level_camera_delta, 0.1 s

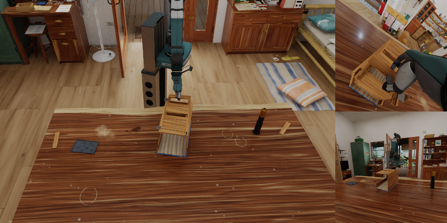R 81 1040 1217, 10 99 -2, -14 0 -99, 13, tips 17 26 107, 18 63 108, 6 45 63. Base. Camera 1282, 1 69 73, 100 -1 0

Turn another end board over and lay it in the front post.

R499500500500500500487t499502498i501493497m500500500 B500500500
